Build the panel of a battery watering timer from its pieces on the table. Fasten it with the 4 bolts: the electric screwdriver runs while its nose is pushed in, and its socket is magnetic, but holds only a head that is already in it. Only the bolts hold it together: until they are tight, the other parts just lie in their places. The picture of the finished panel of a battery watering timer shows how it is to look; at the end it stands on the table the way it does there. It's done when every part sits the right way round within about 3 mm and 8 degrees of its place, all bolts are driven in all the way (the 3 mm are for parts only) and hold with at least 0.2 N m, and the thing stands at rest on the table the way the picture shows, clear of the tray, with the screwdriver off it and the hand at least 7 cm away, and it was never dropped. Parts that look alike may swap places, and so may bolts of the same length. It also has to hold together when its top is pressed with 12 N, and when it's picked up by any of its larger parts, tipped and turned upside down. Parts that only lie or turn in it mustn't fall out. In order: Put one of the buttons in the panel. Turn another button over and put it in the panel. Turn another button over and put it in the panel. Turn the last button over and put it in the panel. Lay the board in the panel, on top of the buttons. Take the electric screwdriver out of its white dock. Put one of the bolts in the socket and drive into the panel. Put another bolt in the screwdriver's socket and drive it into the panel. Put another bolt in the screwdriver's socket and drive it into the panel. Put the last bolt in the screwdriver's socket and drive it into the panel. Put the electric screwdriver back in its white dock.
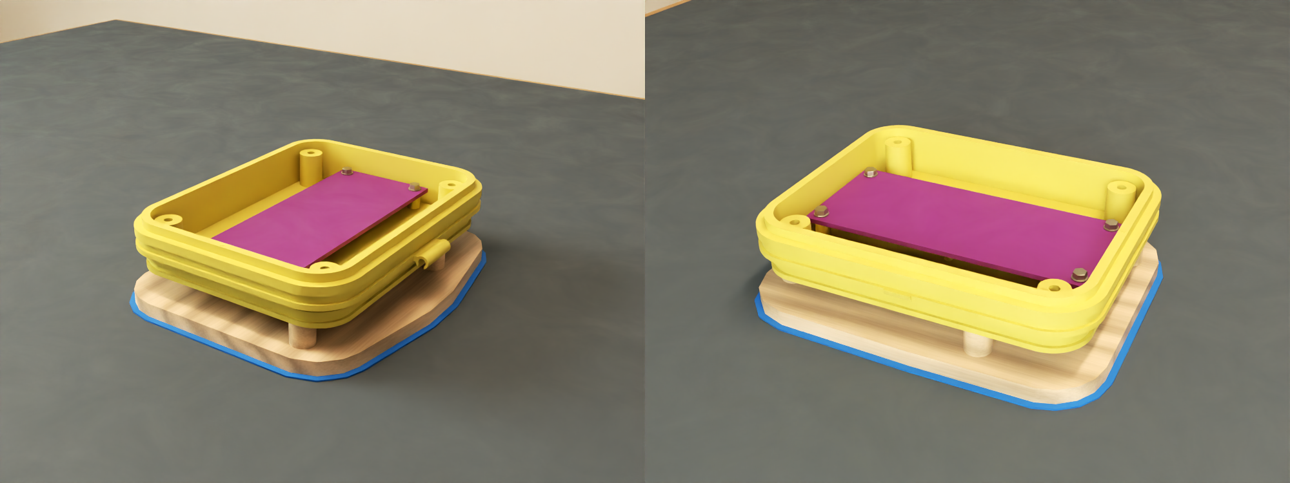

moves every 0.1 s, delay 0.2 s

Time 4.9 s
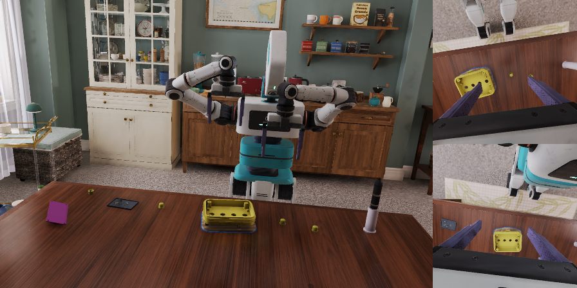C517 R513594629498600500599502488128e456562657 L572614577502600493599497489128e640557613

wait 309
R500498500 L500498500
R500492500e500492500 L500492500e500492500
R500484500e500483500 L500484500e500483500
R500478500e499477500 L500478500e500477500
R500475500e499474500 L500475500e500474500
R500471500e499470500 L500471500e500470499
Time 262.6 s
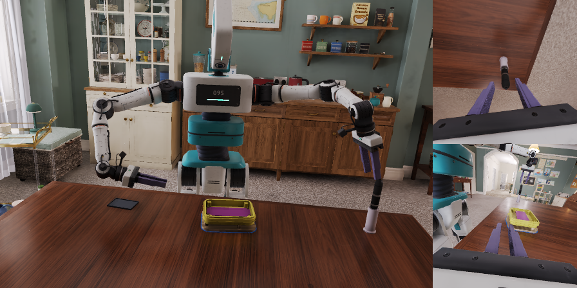C517 R455654597598521506506501400020e377585641 L662620561539592509484497599057e630552631

hold
hold
hold
hold
hold
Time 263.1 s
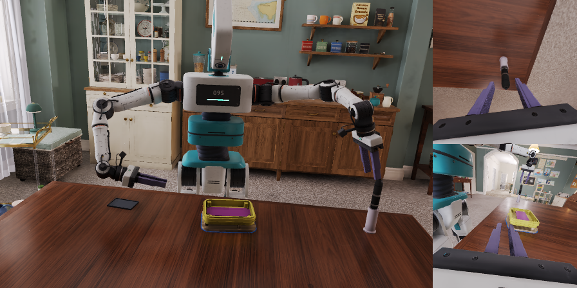C517 R455654597598521506506501400020e377585641 L662620561539592509484497599057e630552631

done
